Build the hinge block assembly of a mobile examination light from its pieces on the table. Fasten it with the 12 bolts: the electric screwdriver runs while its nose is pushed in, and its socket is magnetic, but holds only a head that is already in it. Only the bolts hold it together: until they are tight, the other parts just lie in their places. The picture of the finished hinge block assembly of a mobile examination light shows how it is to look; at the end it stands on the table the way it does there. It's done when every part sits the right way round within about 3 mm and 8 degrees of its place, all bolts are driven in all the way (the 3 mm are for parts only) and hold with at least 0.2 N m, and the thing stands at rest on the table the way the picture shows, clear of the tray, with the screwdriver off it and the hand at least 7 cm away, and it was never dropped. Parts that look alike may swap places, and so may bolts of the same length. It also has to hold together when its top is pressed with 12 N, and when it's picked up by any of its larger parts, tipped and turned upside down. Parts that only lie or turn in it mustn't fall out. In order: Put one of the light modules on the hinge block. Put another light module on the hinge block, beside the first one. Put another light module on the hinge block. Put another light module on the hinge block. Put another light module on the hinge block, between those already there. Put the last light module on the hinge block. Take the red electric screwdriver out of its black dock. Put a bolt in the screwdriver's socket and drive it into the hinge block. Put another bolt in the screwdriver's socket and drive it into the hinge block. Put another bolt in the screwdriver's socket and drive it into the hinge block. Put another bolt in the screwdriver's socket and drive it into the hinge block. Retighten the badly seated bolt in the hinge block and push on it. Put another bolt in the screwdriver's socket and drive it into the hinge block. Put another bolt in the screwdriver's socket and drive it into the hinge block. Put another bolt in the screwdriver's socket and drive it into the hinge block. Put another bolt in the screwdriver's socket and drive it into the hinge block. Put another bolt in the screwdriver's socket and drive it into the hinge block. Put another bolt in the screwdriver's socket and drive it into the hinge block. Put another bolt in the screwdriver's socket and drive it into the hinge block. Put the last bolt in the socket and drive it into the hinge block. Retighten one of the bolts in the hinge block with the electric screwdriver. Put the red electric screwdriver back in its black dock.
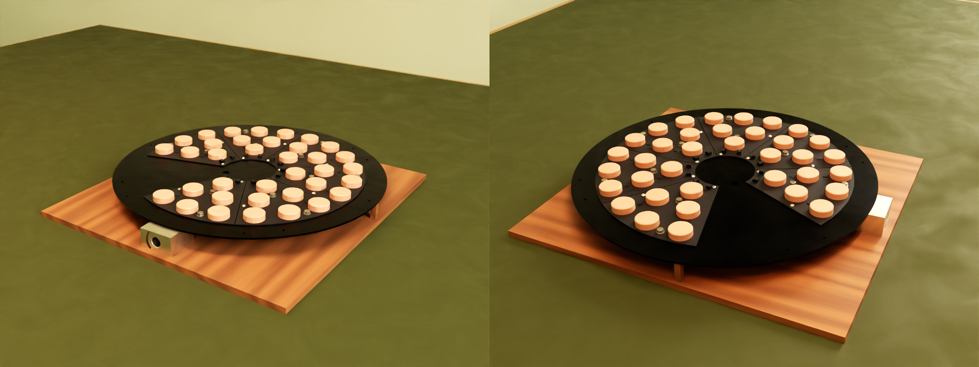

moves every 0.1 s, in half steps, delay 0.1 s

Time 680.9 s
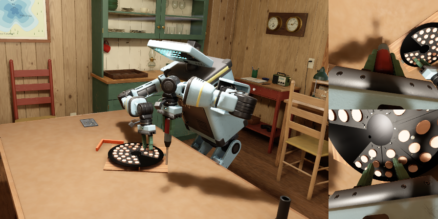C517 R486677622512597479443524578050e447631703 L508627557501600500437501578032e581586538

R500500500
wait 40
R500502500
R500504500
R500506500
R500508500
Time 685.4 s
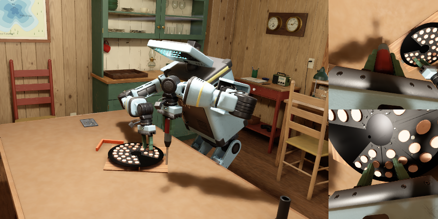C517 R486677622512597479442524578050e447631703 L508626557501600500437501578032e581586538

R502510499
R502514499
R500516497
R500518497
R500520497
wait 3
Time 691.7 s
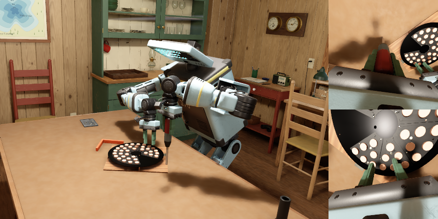C517 R487672626505598480422516560046e445626703 L508627557501600500437501578032e581586538

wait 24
R500502500500500500505
R498506494500510497500
R495510488501524492500
R493514482501534489500
R493516480499538487500
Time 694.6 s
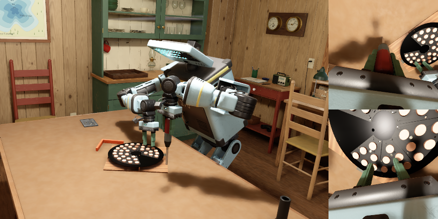C517 R486674624507598480433520572051e446628703 L508627557501600500437501578032e581586538

R495514486501528492500
R498510494
R500506500500502500500
R500506500
R500508500
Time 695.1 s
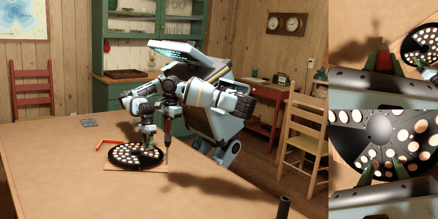C517 R485676622508597479443522580051e448631703 L508627557501600500437501578032e581586538

R502508499
R500508497
R502510496
R502514496
R502518496
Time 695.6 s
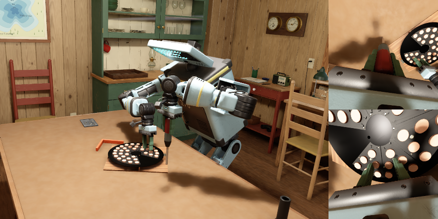C517 R485677622507598479443521580051e448631702 L508626557501600500437501578032e581586538

R502520496
R503524495
R502526493
R502530493
R502532493
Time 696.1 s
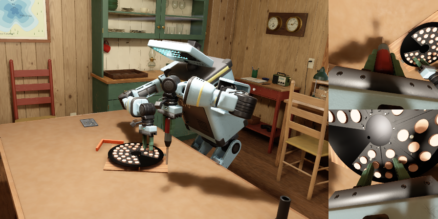C517 R485677622506598480443520580051e448631702 L508626558501600500437501578032e581586538

R502534493
hold
hold
hold
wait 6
R502536493
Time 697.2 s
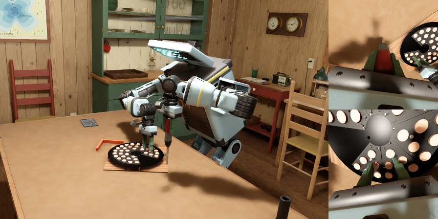C517 R486677622505598480443519580051e448631701 L508626558501600500437501578032e581586538

hold
R503538492
R503540492
R503542492
hold
R503544492e503518513
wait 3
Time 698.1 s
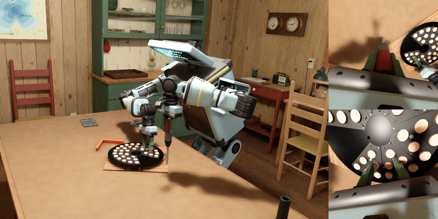C517 R486677622504598481443518580051e448630701 L508626558501600500437501578032e581586538

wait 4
R503544492495496491500
R507546496493474495500
R511546501493446501500
R510548502494452500500
hold
R503546495496492493500
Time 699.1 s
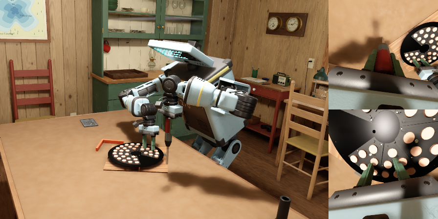C517 R487678623505598481424516563050e447628701 L509626558501600500437501578032e581586538

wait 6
R502544493
R503542495
R502538496
R502532496498494489500
R502526496
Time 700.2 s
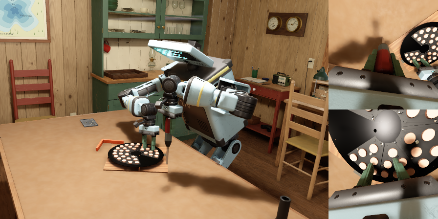C517 R487678623505598481423516562050e447628701 L508626557501600500437501578032e581586538

R500522497
R502516499498496491500
R500510500
R500506500499496493500
R501500502
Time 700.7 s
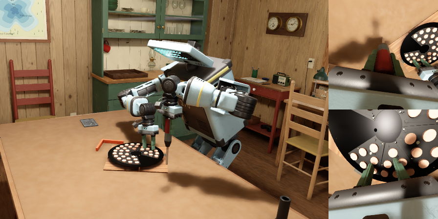C517 R487677623509598481423519561050e447629702 L508626557501600500437501578032e581586538

R500494503499498496503
R500488506499498498503
R499484508498498504496
R502480511498500507500
R503482513499502508493
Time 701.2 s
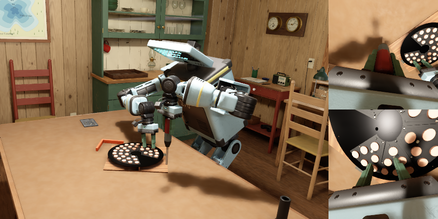C517 R487674625509598480422520559047e446627704 L508626557501600500437501578032e581586538

R504486510498500507500
R502492506498500504500
R500498503
hold
hold
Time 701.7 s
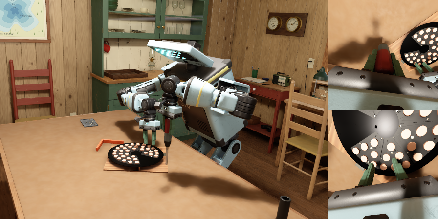C517 R487672626505598479422517560046e445626704 L508626557501600500437501578032e581586538

hold
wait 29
R497500503 L500496506500502500500
R487498509501502502500 L499490514500508500500
R475494520503504500496 L497482527500518500500
R458492531504508499500 L494470545500532500500
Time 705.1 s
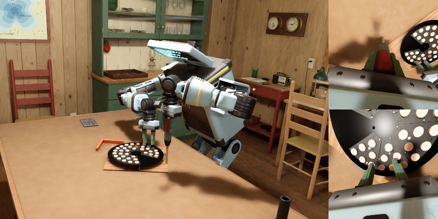C517 R484671629505598480422516561042e444625706 L508625560501600500443501582032e579585539

R442490540504512499495 L492462560500542500500
R427486548507514499500e479476561 L489454576500550500500
R418486553507514499495 L489454579500552500500
R417486557507514499500 L492458570500546500500
R415486558508514501495 L493466556500536500500
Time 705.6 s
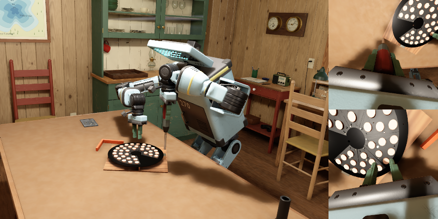C517 R465668642504599485431513571032e440620723 L505614579501600499483501599032e569579541

R417484557508514501500 L495478536500526500500
R418486555507516499495 L496488520500514500500e490488506
R417486554507516502500e499476554 L499494508
R418486555507514502495
R417482554507514502500 L500496500501500502500
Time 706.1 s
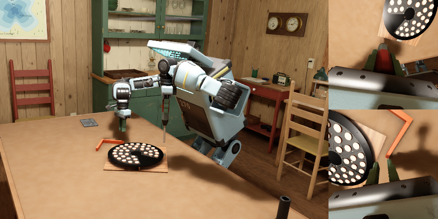C517 R442663658501600492442508581017e439614739 L505610585500600499496501600032e566575543

R418490555508516501495
R418486553507516502500
R426488552507514502500
R434488547506512500500
R447490536506510500497
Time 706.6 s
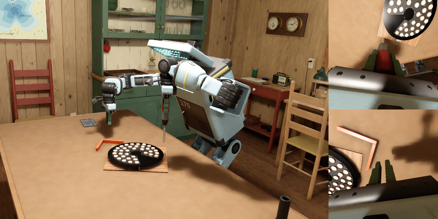C517 R421660672500600498453502588012e440610748 L505611585500600500496500600032e566576543

R464492523504506502500
R481494514501504502500
R492498507
hold
hold
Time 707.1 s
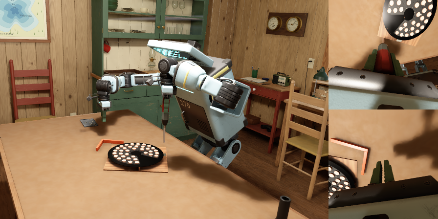C517 R416659676500600500457500590007e440609749 L505611585500600500496500600032e566576543

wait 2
L500498500 B500498500
B499494500
B498489500
B498485500
B498481500
